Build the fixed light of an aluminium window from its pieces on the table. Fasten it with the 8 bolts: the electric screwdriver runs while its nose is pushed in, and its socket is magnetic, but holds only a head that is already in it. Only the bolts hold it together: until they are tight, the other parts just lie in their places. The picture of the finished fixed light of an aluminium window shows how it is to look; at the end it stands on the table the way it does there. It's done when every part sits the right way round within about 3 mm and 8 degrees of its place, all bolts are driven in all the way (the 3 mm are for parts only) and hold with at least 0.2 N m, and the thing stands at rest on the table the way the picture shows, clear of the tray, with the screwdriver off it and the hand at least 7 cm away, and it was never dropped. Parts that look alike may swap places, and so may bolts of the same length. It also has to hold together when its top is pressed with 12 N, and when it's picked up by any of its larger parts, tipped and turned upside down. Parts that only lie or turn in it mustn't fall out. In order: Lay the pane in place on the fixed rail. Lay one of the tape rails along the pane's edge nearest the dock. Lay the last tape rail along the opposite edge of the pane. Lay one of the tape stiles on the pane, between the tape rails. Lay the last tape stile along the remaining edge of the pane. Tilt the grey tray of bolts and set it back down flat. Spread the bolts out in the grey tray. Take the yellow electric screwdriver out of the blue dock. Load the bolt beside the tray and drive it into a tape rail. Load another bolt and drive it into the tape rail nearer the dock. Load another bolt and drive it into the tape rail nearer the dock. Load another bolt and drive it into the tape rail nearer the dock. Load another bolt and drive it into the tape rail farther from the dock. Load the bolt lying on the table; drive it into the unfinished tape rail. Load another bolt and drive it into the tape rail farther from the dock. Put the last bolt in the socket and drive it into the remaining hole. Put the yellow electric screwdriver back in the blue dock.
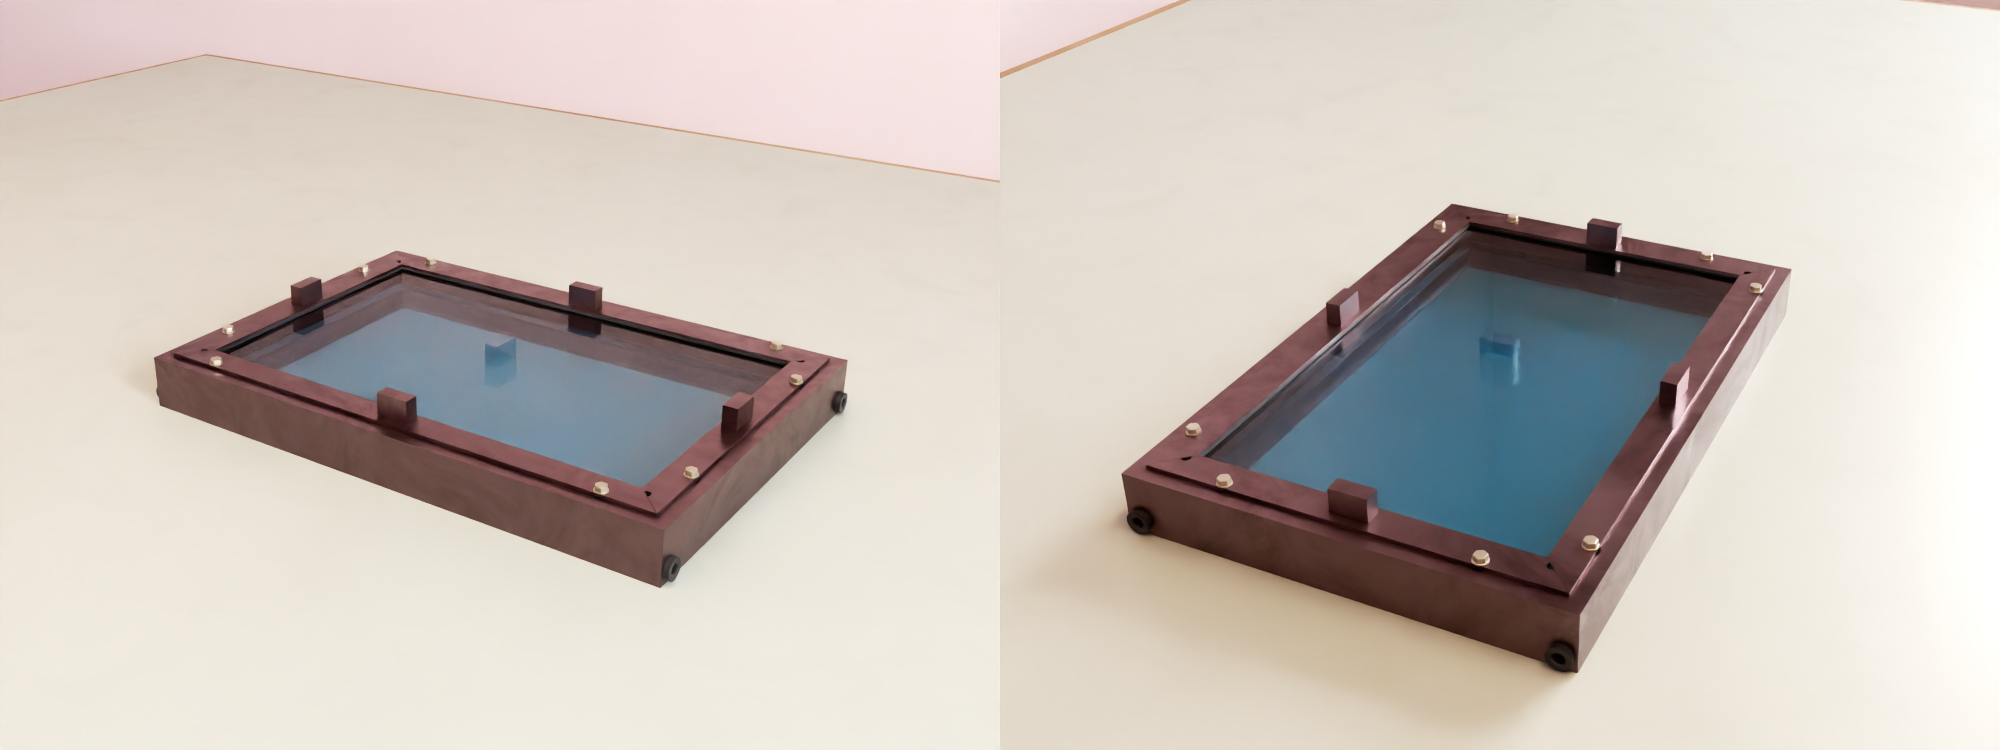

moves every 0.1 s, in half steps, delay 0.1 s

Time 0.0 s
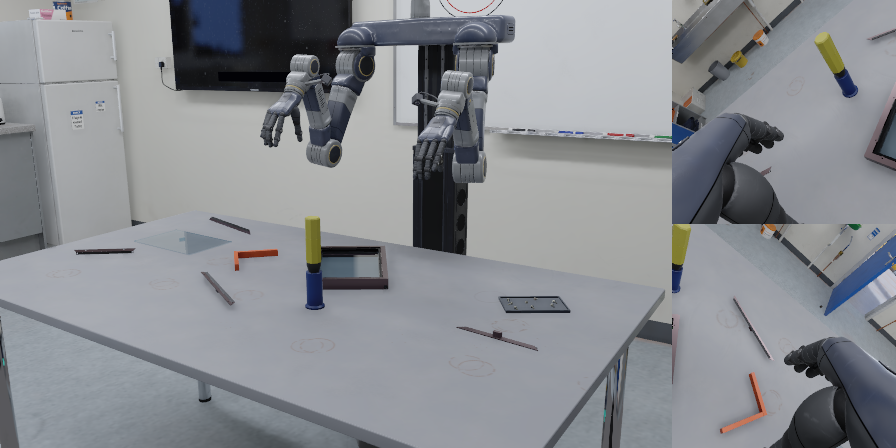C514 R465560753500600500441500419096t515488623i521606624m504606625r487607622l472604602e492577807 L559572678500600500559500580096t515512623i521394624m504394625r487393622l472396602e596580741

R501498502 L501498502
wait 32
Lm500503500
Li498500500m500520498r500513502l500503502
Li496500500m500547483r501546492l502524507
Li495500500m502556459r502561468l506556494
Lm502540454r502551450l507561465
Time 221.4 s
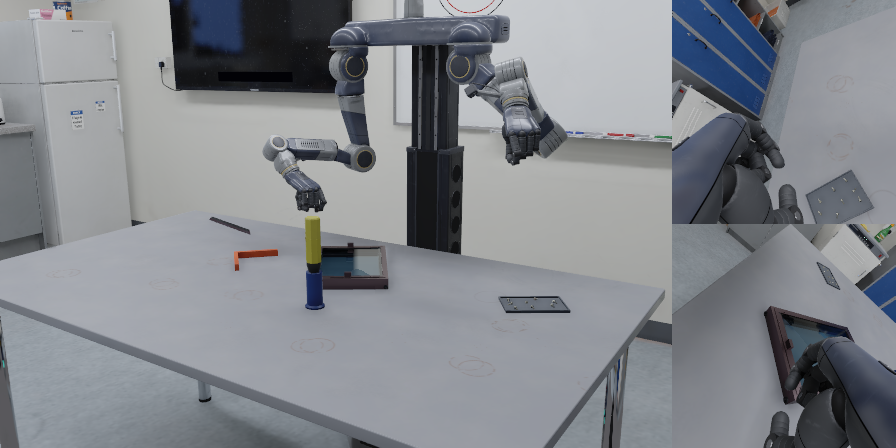C514 R479621778505600495576493435013t517527606i517567608m507543575r490540566l479540559e520585825 L604565649500600500502500600009t517470607i518436607m506456574r490460566l478461559e644558726

R428510579501554502500
R428510579500552500500
R425510578500552500500
R425510576501554502500
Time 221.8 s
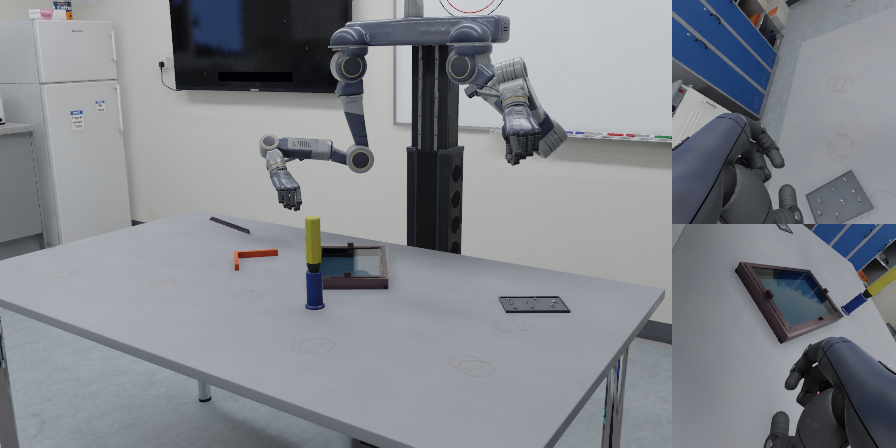C514 R460623797503600493539493408013t517527606i517567608m507543575r490540566l479540559e519585821 L604565649500600500502500600009t517470607i518436607m506456574r490460566l478461559e644558726

R427510574501554502500
R426510577501554502500
R425512578501554502500
R425512578500554500500
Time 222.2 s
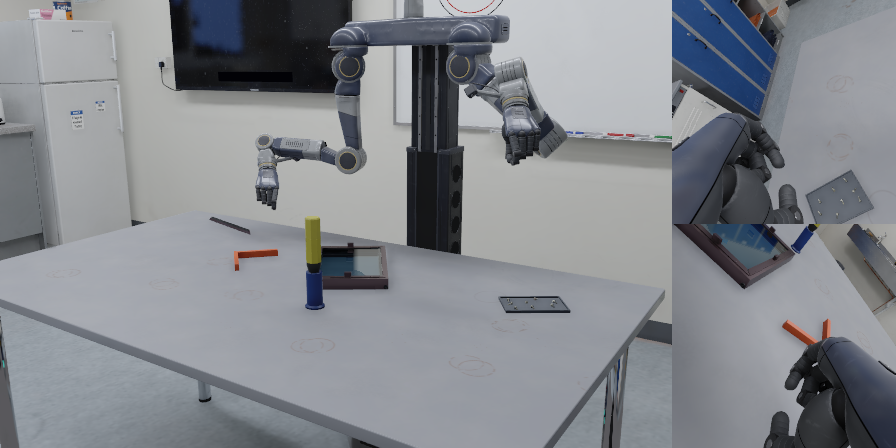C514 R446625811500600493504493400013t517527606i517567608m507543575r490540566l479540559e513585820 L604565649500600500502500600009t517470607i518436607m506456574r490460566l478461559e644558726

R425512578500554500500
R425512576501554502500
R428512573503552500500
R428512573503552500500
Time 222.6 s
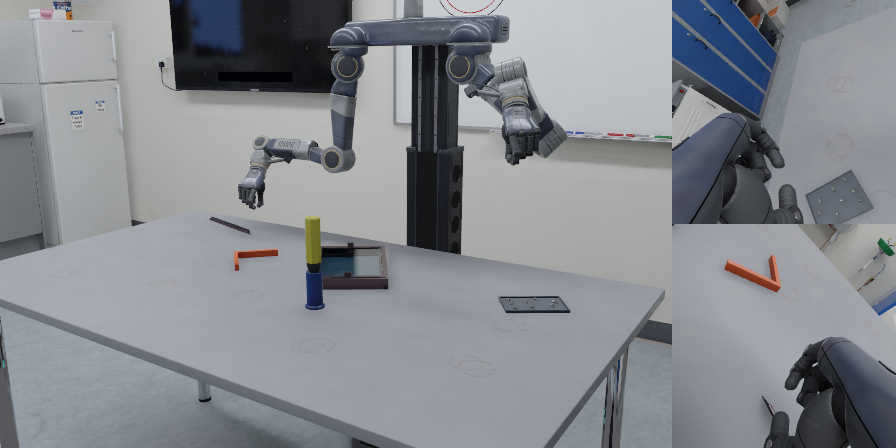C514 R430628828498600493464493407013t517527606i517567608m507543575r490540566l479540559e503585820 L603565649500600500502500600009t517470607i518436607m506456574r490460566l478461559e644558726

R429512575501554502500
R434508571501552502500
R442506564501544502500
R456506550501534502500
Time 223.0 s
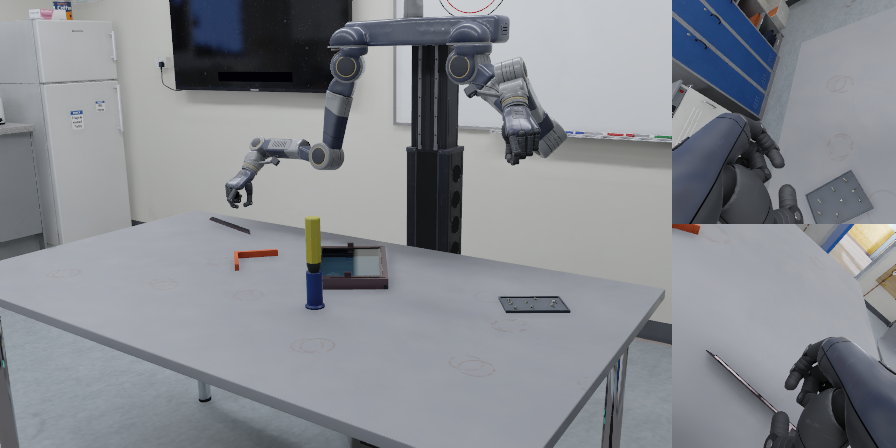C514 R415630843496600495431493428013t517527606i517567608m507543575r490540566l479540559e493583822 L603565649500600500502500600009t517470607i518436607m506456574r490460566l478461559e644558726

R470506533501522502500
R487502516501510502500
hold
hold
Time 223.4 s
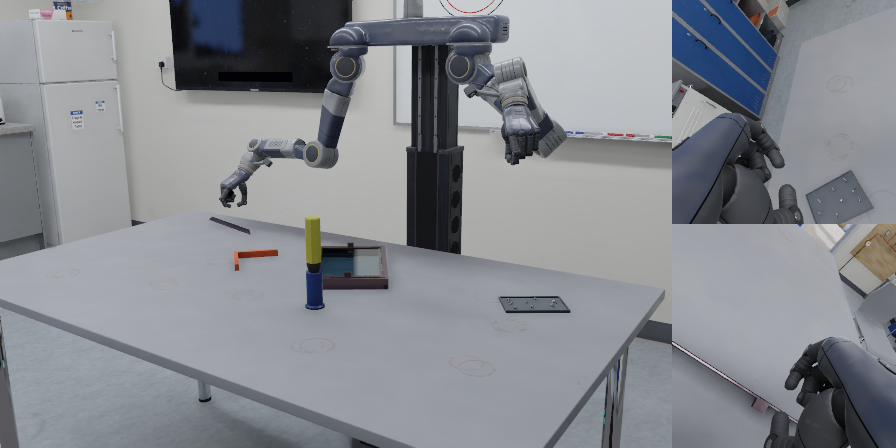C514 R409631849495600496422493438013t517527606i517567608m507543575r490540566l479540559e488581823 L603565649500600500502500600009t517470607i518436607m506456574r490460566l478461559e644558726

hold
R500500500
hold
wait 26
R499510493
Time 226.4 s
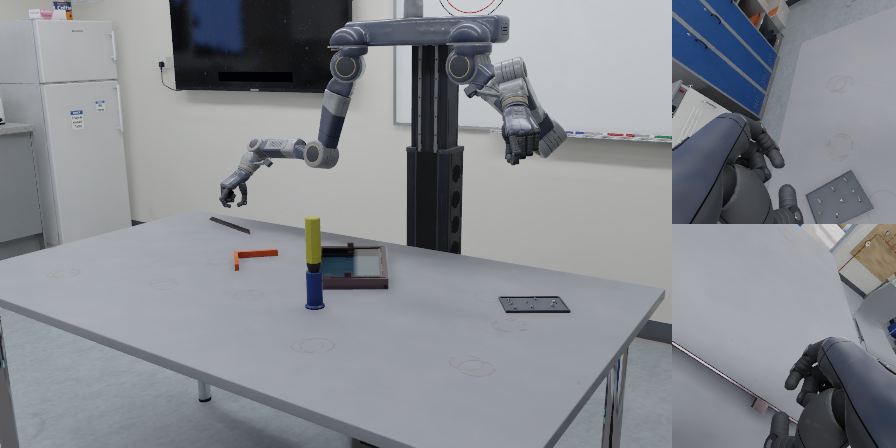C514 R409631849495600496422493438013t517527606i517567608m507543575r490540566l479540559e489581823 L603565649500600500502500600009t517470607i518436607m506456574r490460566l478461559e644558726

R495526481
R490540472
R487550466500502500500
R492550475
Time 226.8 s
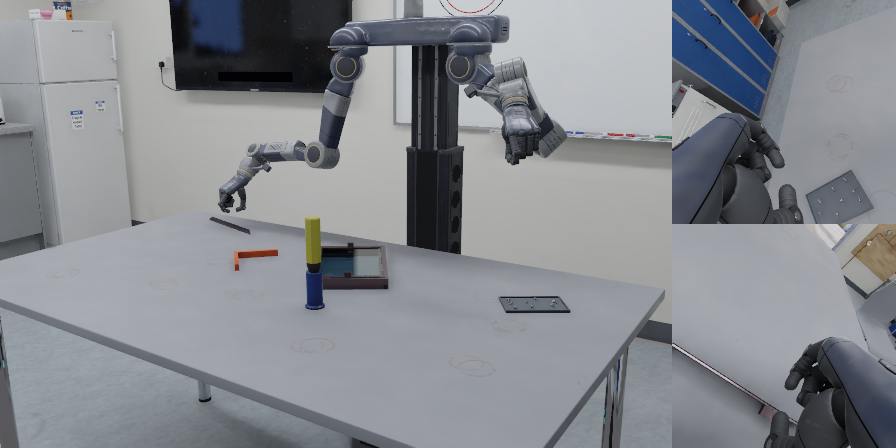C514 R407638844495600496422493438013t517527606i517567608m507543575r490540566l479540559e490582822 L603565649500600500502500600009t517470607i518436607m506456574r490460566l478461559e644558726

R497544490
R495528497
R492514496
R489504493
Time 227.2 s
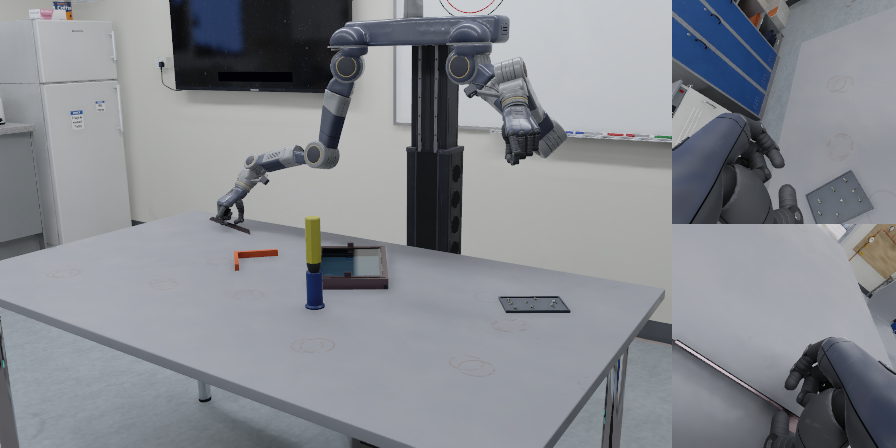C514 R406646842495600496421494439013t517527606i517567608m507543575r490540566l479540559e489582822 L603565649500600500502500600009t517470607i518436607m506456574r490460566l478461559e644558726

R488500492
R489498491
R489498491
R489496493
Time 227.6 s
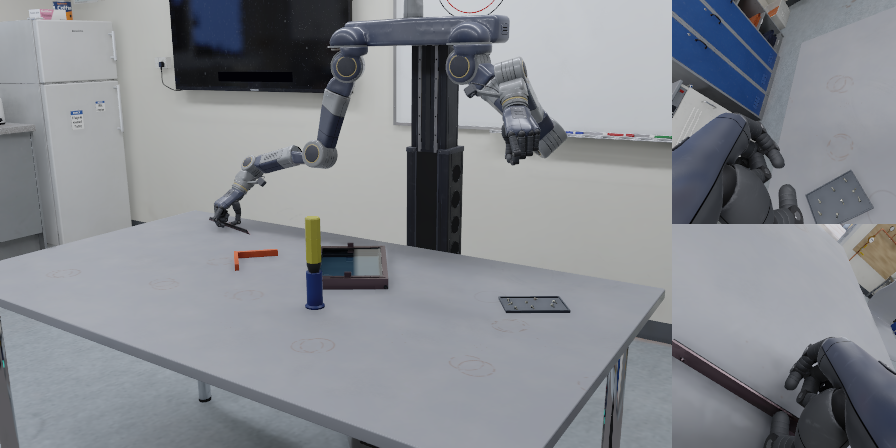C514 R404647840495600496421494439013t517527606i517567608m507543575r490540566l479540559e488581822 L603565649500600500502500600009t517470607i518436607m506456574r490460566l478461559e644558726

R491494495
R497484500
R504470507
R512460521
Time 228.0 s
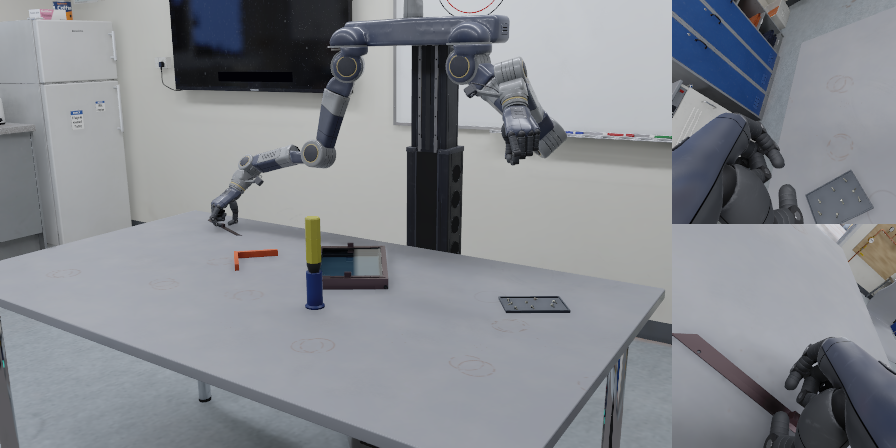C514 R402645838495600496421493439013t517527606i517567608m507543575r490540566l478540559e487581821 L603565649500600500502500600009t517470607i518436607m506456574r490460566l478461559e644558726

R518456537
R518462540
R514472533
R508484519
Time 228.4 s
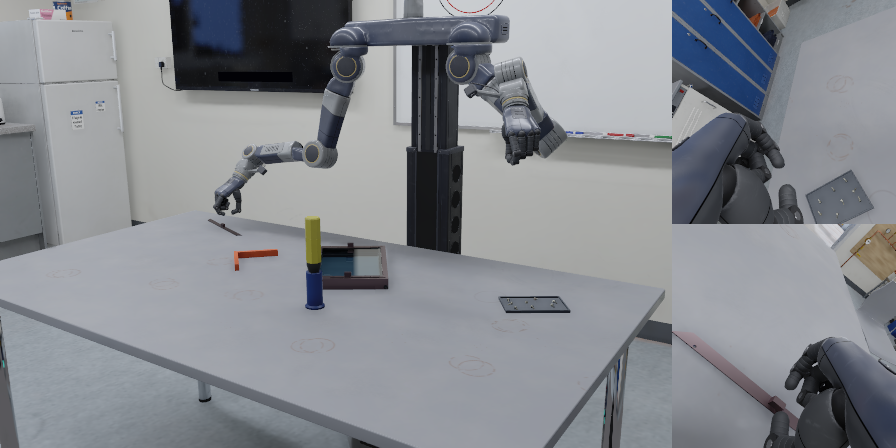C514 R405636845494600496421493439013t517527606i517567608m507543575r490540566l479540559e488581822 L603565649500600500502500600009t517470607i518436607m506456574r490460566l478461559e644558726

hold
hold
hold
hold
hold
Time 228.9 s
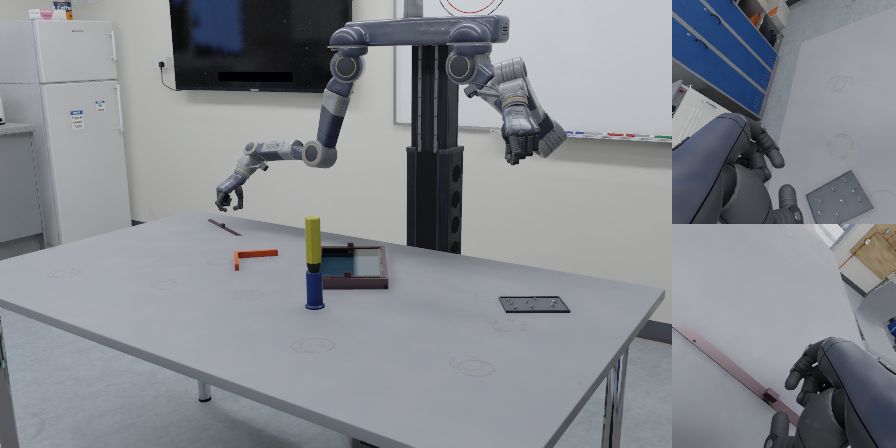C514 R406634847495600496421493439013t517527606i517567608m507543575r490540566l479540559e487581823 L603565649500600500502500600009t517470607i518436607m506456574r490460566l478461559e644558726

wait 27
R497504500500502500500
R488516495500506500500
R478528490500512500500
R470540486500516500500
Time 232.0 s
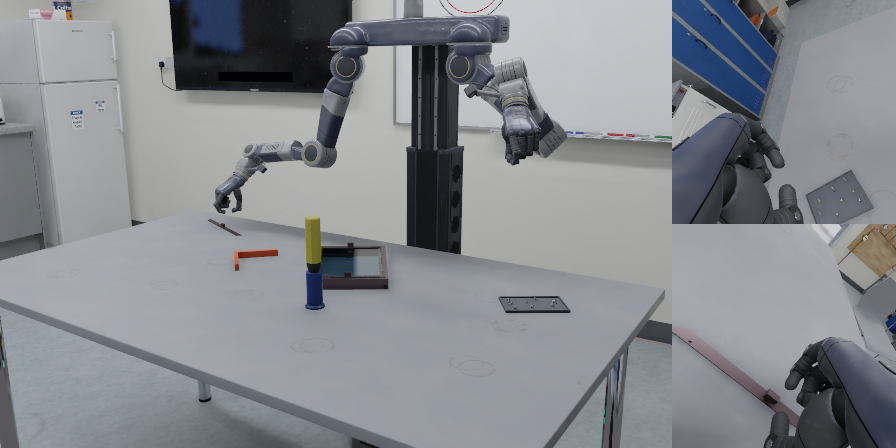C514 R404637846495600496419494441013t517527606i517567608m507543575r490540566l479540559e487581823 L603565649500600500502500600009t517470607i518436607m506456574r490460566l478461559e644558726

R473542486500514500500
R484536493500508500500
R494526499
R500518503501502502500
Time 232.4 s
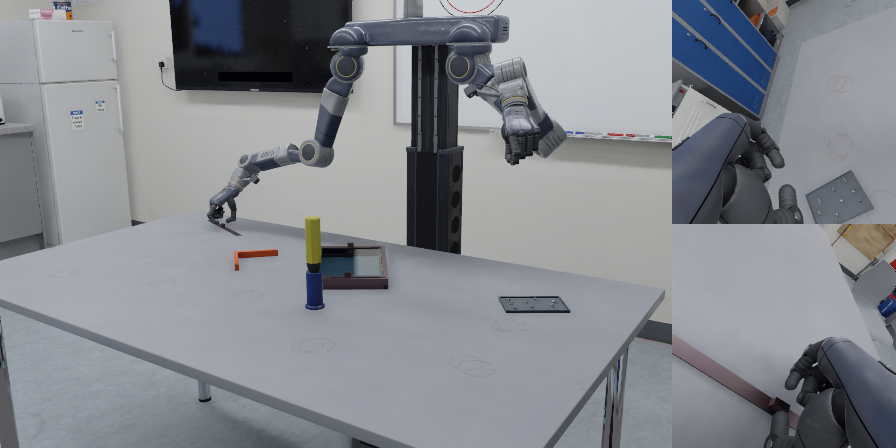C514 R399645843495600496415494448013t517527606i517567608m507543575r490540566l479540559e485580822 L603565649500600500502500600009t517470607i518436607m506456574r490460566l478461559e644558726

R501512502
R503508500
hold
hold
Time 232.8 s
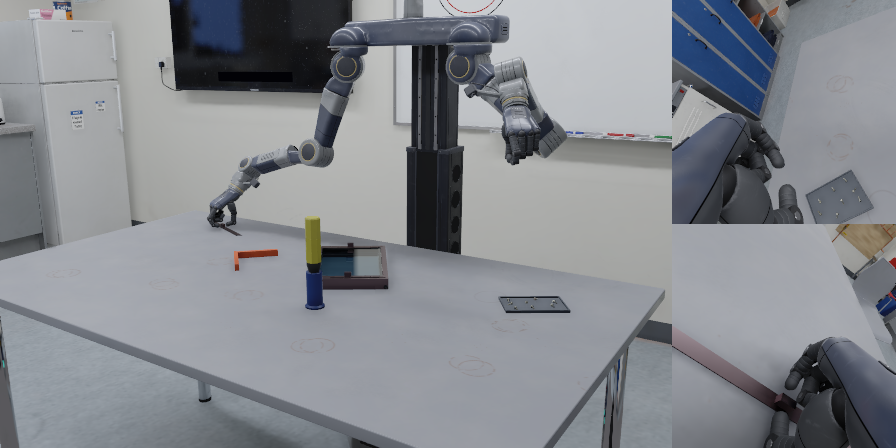C514 R399648844495600497414494449013t517527606i517567608m507543575r490540566l479540559e485580822 L603565649500600500502500600009t517470607i518436607m506456574r490460566l478461559e644558726

hold
R500498500
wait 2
R500500503t500503500i500497500
Rt501505500i501495500
hold
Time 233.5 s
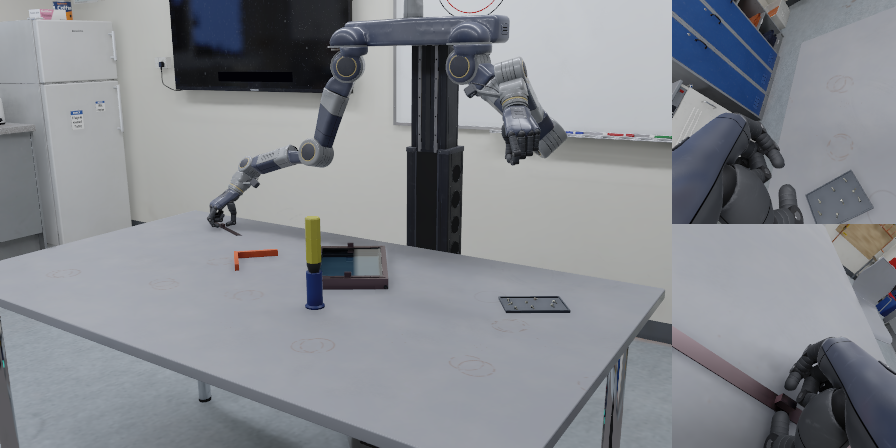C514 R399648844495600497415494448011t517529606i517566608m507543575r490540566l479540559e485580822 L603565649500600500502500600009t517470607i518436607m506456574r490460566l478461559e644558726

Ri500495500
Ri500495500
Rt500501500
Rt500502500i501495500
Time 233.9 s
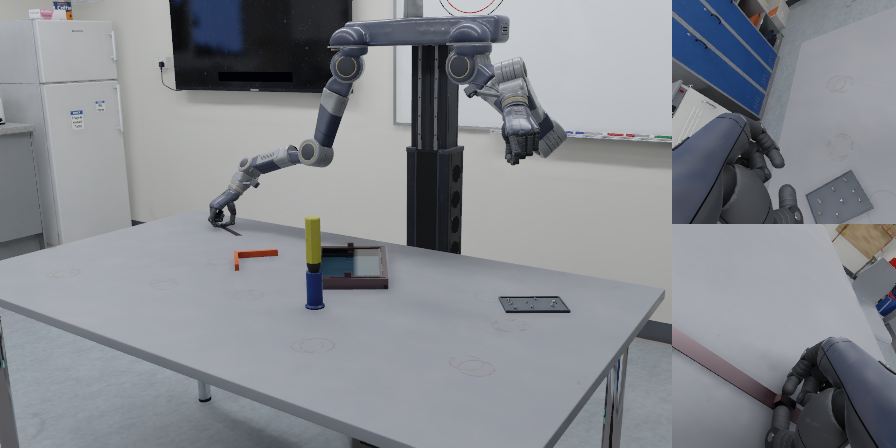C514 R399648844495600497414494449004t518533606i518560608m507543575r490540566l479540559e484580822 L603565649500600500502500600009t517470607i518436607m506456574r490460566l478461559e644558726

Rt500503500i501495500
Rt500503500i501495500
Rt500503500i501495500
Rt500500499i500499499m500500499
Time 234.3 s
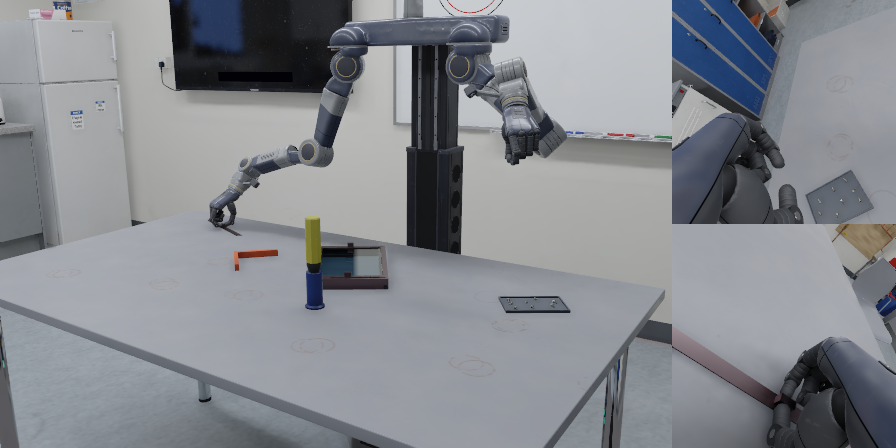C514 R399648844495600497414494449000t518535606i519555608m507543575r490540566l479540559e484580822 L603565649500600500502500600009t517470607i518436607m506456574r490460566l478461559e644558726

Rt500502499i500498498m500500497r500500498l500500498
Rt500502498r500500497
Rt500504499i500496499m500500497l501500497
Rm500500497r500500497
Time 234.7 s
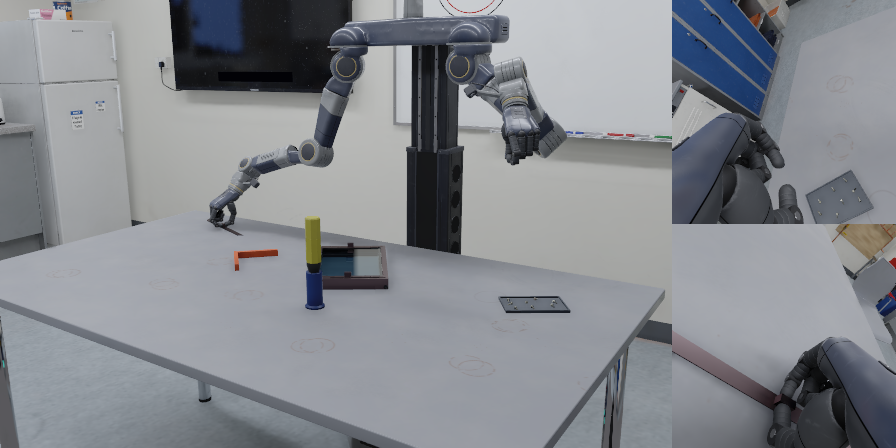C514 R399648844495600497414494448000t518535606i519554608m507544572r490540564l478540558e484580822 L603565649500600500502500600009t517470607i518436607m506456574r490460566l478461559e644558726

Rm500500497r500500497l501501498
Ri501497498m500500497l500500498
Rm500500497r500501498l500500498
Rr500501498l500501498
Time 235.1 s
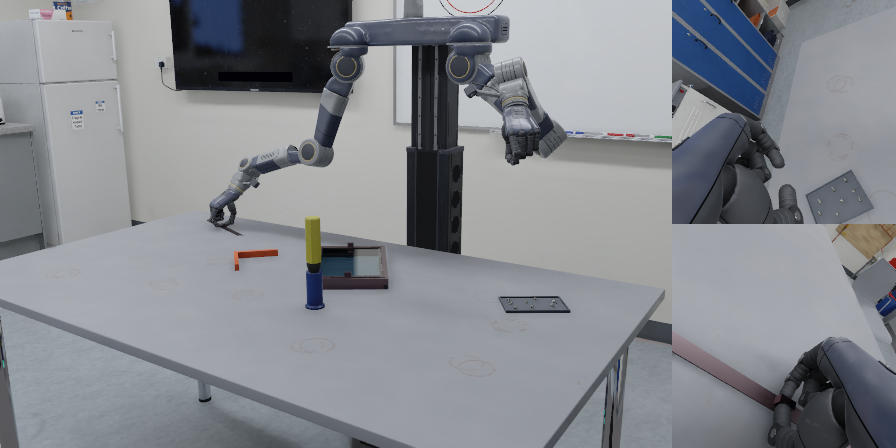C514 R399648844495600497414494449000t517535606i519554608m507544568r490540561l479540555e484580822 L603565649500600500502500600009t517470607i518436607m506456574r490460566l478461559e644558726

hold
Rr500501499
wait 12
Rt501503498
hold
hold
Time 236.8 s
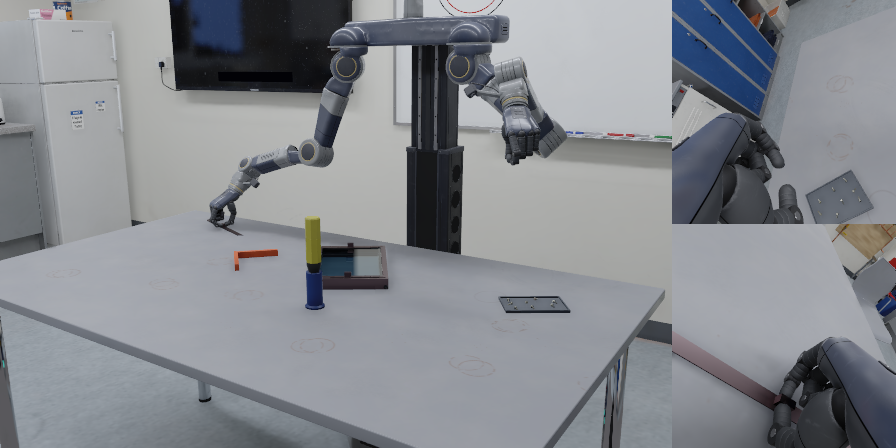C514 R399648844495600497414494449000t518535606i519554608m507544567r490542559l479541553e484580822 L603565649500600500502500600009t517470607i518436607m506456574r490460566l478461559e644558726

hold
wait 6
R501492502
R501482502
R501466502
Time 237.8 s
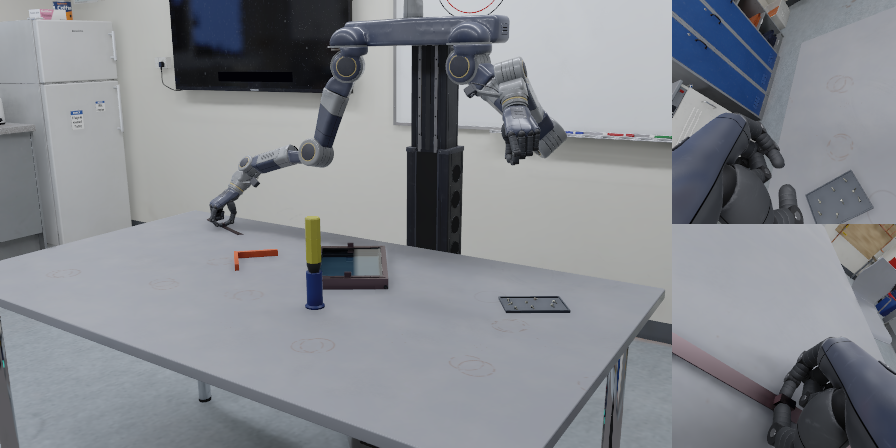C514 R399647844495600497414494449000t518535606i519554608m507544567r490542559l479541553e485580822 L603565649500600500502500600009t517470607i518436607m506456574r490460566l478461559e644558726

R501450502
R500434503
R498420501
R500416500
